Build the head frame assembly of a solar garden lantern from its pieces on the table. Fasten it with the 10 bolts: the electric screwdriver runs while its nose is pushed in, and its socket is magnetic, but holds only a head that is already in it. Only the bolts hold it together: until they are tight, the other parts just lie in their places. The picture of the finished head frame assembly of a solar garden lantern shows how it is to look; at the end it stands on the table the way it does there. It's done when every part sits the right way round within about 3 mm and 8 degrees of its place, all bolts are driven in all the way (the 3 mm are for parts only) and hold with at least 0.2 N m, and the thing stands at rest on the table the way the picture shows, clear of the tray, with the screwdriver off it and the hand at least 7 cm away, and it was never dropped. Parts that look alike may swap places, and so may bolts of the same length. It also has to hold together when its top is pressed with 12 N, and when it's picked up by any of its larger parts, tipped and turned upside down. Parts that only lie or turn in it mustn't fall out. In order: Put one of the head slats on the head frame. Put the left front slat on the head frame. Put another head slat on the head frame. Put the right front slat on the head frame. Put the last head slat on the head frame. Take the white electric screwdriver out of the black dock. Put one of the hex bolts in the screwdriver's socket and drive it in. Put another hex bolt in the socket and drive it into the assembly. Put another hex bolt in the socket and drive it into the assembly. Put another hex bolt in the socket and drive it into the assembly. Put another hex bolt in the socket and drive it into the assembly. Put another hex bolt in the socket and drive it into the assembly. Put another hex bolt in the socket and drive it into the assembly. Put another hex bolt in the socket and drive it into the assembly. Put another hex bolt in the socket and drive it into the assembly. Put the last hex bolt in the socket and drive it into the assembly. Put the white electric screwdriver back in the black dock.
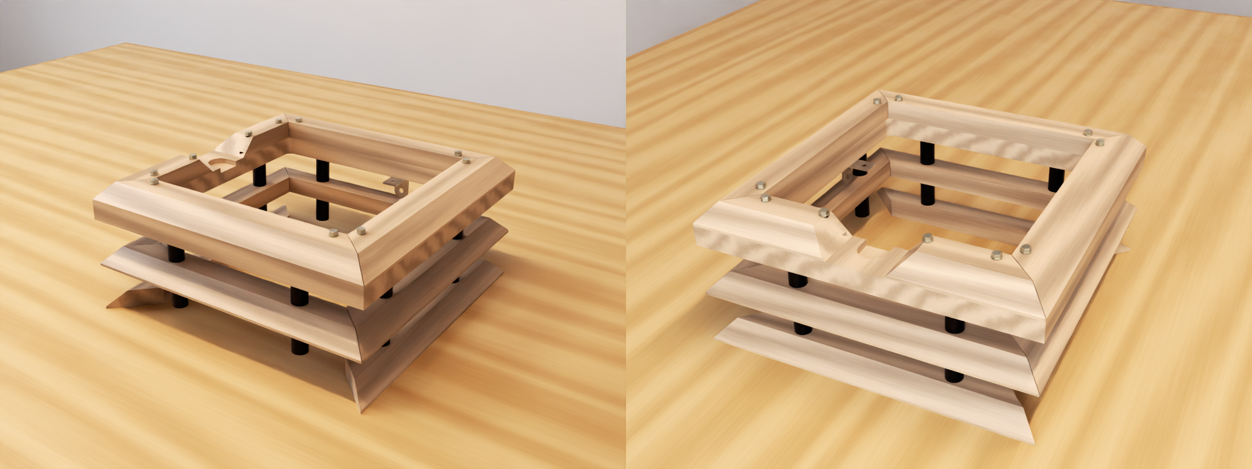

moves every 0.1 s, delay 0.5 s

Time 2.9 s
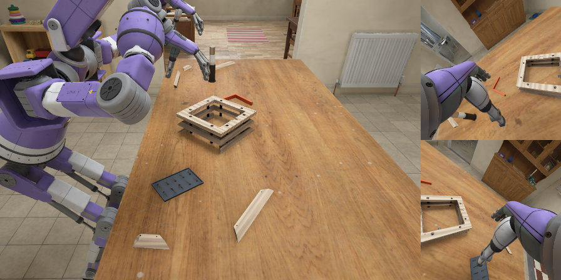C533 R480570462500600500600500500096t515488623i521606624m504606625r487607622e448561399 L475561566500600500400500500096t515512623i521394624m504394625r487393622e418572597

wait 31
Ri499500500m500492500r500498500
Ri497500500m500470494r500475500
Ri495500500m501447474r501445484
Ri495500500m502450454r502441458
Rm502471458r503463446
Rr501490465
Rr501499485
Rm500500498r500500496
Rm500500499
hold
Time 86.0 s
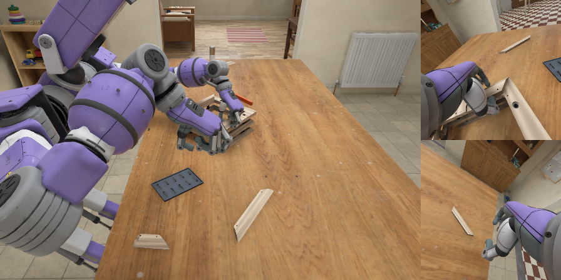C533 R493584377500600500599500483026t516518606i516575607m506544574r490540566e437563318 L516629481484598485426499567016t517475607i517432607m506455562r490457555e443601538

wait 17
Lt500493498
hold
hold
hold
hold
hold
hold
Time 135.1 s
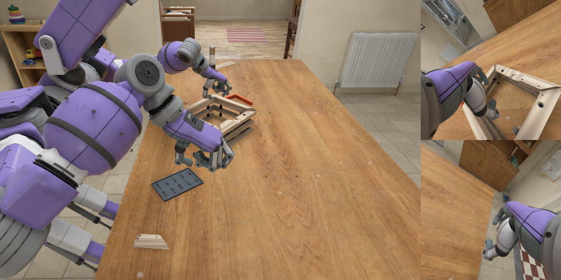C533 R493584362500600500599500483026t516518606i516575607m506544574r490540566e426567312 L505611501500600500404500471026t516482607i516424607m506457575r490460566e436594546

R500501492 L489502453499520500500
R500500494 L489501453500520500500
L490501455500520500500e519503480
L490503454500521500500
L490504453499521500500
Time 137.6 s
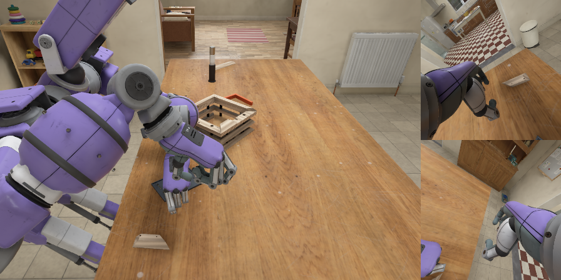C533 R493584353500600500599500483026t516518606i516575607m506544574r490540566e420568309 L472629376500600501501499600026t516482607i516424607m506457575r490460566e468605471

hold
hold
hold
hold
hold
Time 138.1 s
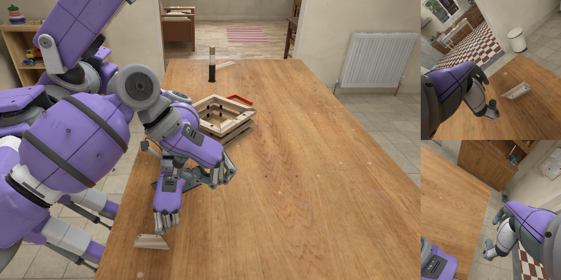C533 R493584353500600500599500483026t516518606i516575607m506544574r490540566e420568309 L470631369500600501510499599026t516482607i516424607m506457575r490460566e469599465

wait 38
L498502500500500501500
L494508500500500502500e501498502
L489514499501499505500e502495503
L485520499501499507500e503494503
L482524499501499509500e502495502
L481526499502499509500
L483524499502499508500e496510498
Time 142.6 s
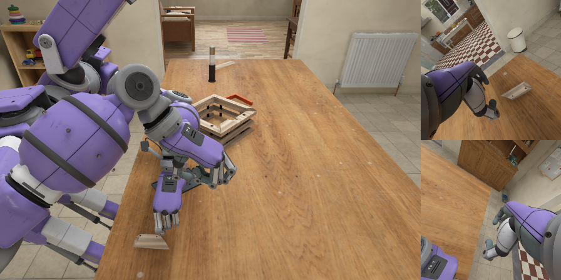C533 R493584353500600500599500483026t516518606i516575607m506544574r490540566e419568309 L469633369499600501510500599026t516482607i516424607m506457575r490460566e470599465

L487522499501499506500
L493518500
L497514500500500501500
L500511501
L500509501
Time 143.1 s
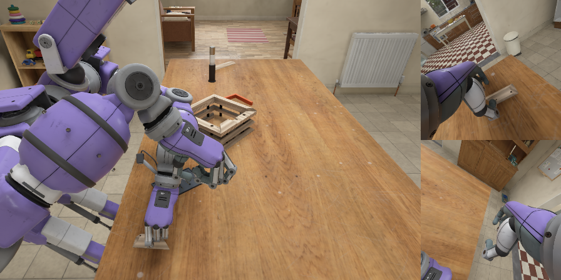C533 R493584353500600500599500483026t516518606i516575607m506544574r490540566e419568309 L459645369484599504509498600026t516482607i516424607m506457575r490460566e469599465

L501507501
L500505500
L500504500
hold
hold
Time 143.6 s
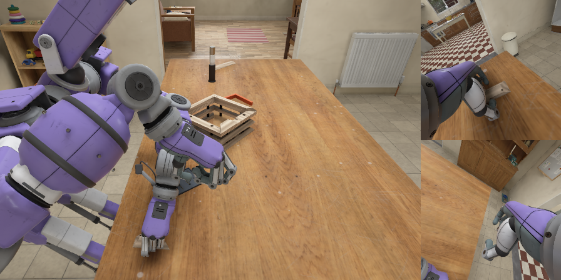C533 R493584353500600500599500483026t516518606i516575607m506544574r490540566e419568309 L457652369481598504508498600026t516482607i516424607m506457575r490460566e468603465

hold
Lt501500500i500500501
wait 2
Lt500497500i500503501
Lt501491500i501508501
Lt500495500i500501500
Lt500497499i500503499m500500499r500500499
Lt500496498i501504498m500500497r500500497
Lt500495498i501506498m500500497
Lt500493498i501506498m500500497r500500497
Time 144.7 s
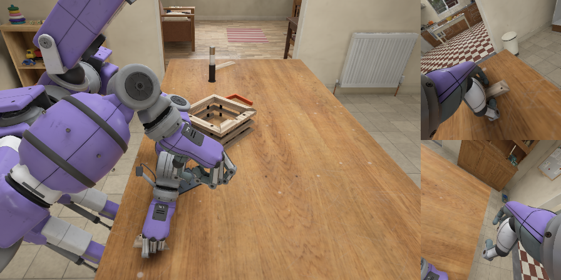C533 R493584353500600500599500483026t516518606i516575607m506544574r490540566e419568309 L457653369482598503508498600021t517478607i517427608m506457574r490460566e468604465

Li501506499m500500497r500500497
Lm500500497
Lt501493498i501507498m500500497r500500497
Lm500500497
Lm500500497r500499497
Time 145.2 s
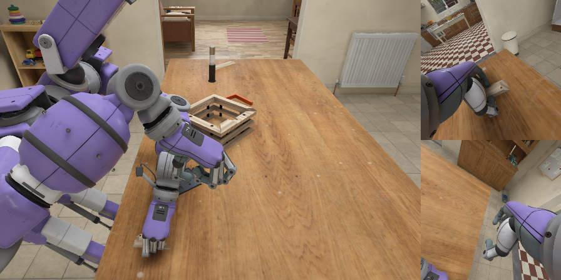C533 R493584353500600500599500483026t516518606i516575607m506544574r490540566e420568309 L457653369482598504508498600016t517475606i517431606m506457570r490460563e468604465

Lm500500497
Lm500499498r500499498
Lr500499499
Lm500499499
Lr500499499
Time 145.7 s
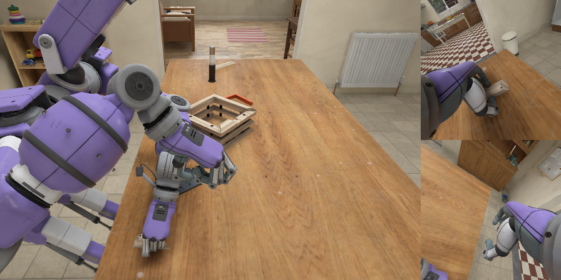C533 R493584353500600500599500483026t516518606i516575607m506544574r490540566e419568309 L458653369482598504508498600016t517475606i518431607m506456566r490460559e468604465

hold
L499500500
L499498500
L500494500t500493498
L501489501i501508497
L503485504500499500500t500493498
L506479510500498500500
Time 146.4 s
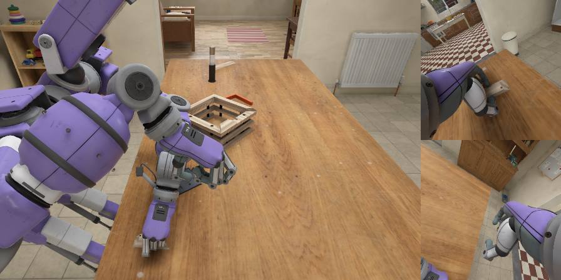C533 R493584353500600500599500483026t516518606i516575607m506544574r490540566e419568309 L457653369482598504508498600017t517475606i517431607m506455563r490457556e468604465

L509475517500497500500e508485518
L514474524500496501500
L518475530500494501500
L520481535500493500500
L521486538500493500500
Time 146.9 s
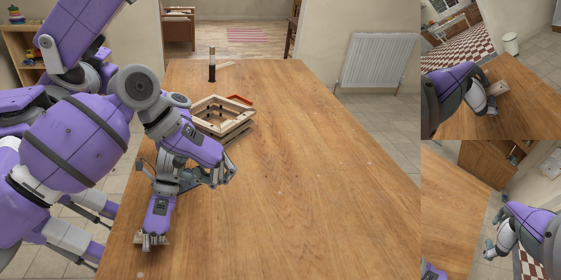C533 R493584352500600500599500483026t516518606i516575607m506544574r490540566e419568309 L459647371482598504507498600017t517475606i517431607m506455563r490457556e469601467

L521488539500493500500e499491539
L521488540501492500500
L522488541501492500500
L523489541500492501500
L524489541500492501500
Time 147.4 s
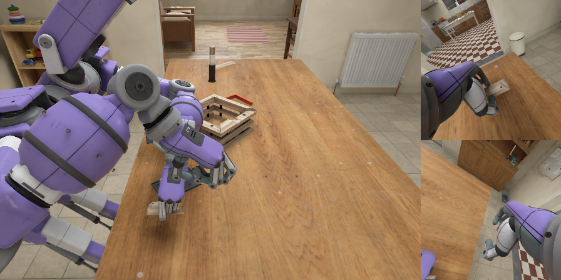C533 R493584353500600500599500483026t516518606i516575607m506544574r490540566e419568309 L470635389481598501494498600017t517475606i517431607m506455563r490457556e472595485

L524489542501493500500
L523489541501493500500e489490532
L522489540500492500500
L523488540500491500500
L523487540500492500500
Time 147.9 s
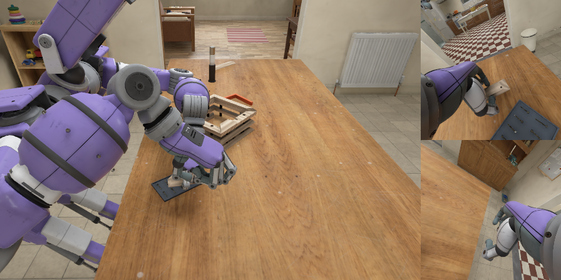C533 R493584353500600500599500483026t516518606i516575607m506544574r490540566e419568309 L482628411481598498479498598016t517475606i517431607m506455563r490457556e469591505

L523488541501492500500
L522489541501492500500
L522489541500492500500t499493498e487491520
L523489542500492500500
L523491542500492500500
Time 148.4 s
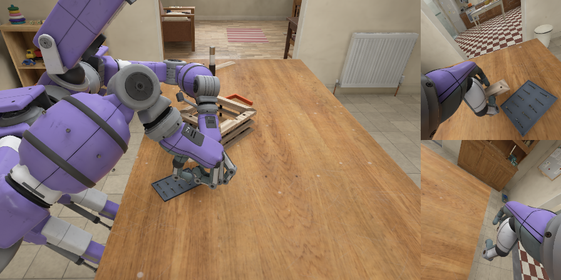C533 R493584353500600500599500483026t516518606i516575607m506544574r490540566e419568309 L493622430482598495467498594016t517475606i517431607m506455563r490457556e463587521

L523494541501492500500
L524497542501492500500
L524499542500492500500
L524500541500492500500i502509497e493496507
L525500542500492500500
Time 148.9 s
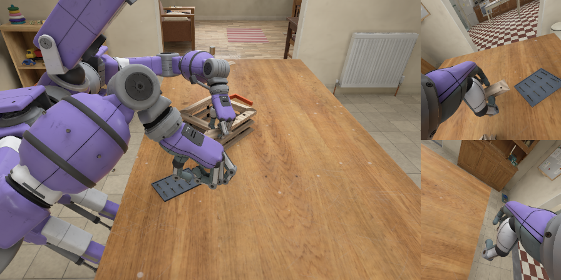C533 R493584353500600500599500483026t516518606i516575607m506544574r490540566e420568309 L506617452483598493453498588016t516475606i517431607m506455563r490457556e456584531

L524500542501492500500t501493498
L524501543501491500500
L524501541500492499500
L524503541500492499500
L522508538501492500500
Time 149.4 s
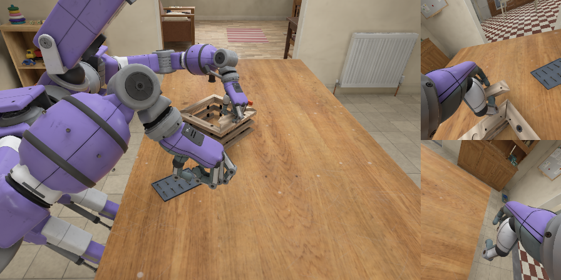C533 R493584353500600500599500483026t516518606i516575607m506544574r490540566e419568309 L521616476484598490439498580016t516475606i518431608m506455563r490457556e452582535

L519511533501493500500
L515513526501495499500e505499495
L510515518501497499500
L506512510t500493498
L502509504500499500500
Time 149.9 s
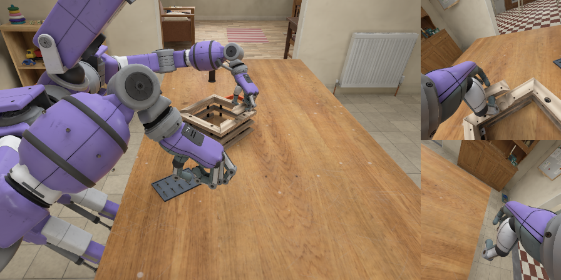C533 R493584353500600500599500483026t516518606i516575607m506544574r490540566e419568309 L533618497485598488428498570016t517475606i518432608m506455563r490457556e453582534

L501504501500499500500i501508496
hold
hold
hold
hold
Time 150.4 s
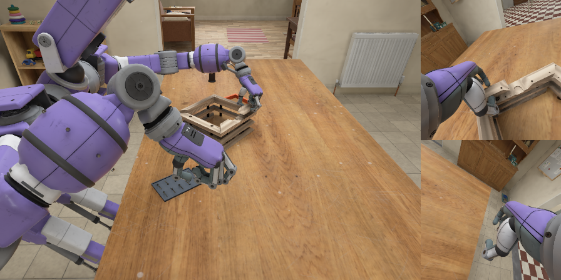C533 R493584353500600500599500483026t516518606i516575607m506544574r490540566e419567309 L537624504486598487426498567016t517475606i518432608m506455563r490457556e455583532

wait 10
Lt501493499
hold
hold
Lt500493498
hold
hold
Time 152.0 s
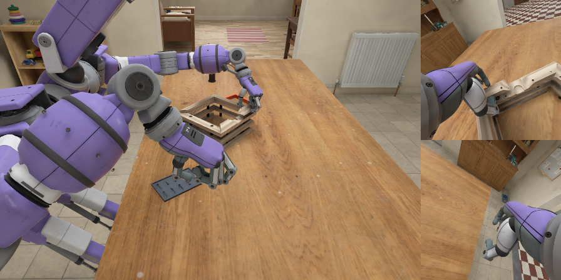C533 R493584353500600500599500483026t516518606i516575607m506544574r490540566e419567309 L537624504486598487425498566016t517475607i518432608m506455563r490457556e455583532

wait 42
L500501500
L500502500498500500500
L501504500
L501507500498501500500
L500508500
L499507501
L499505502
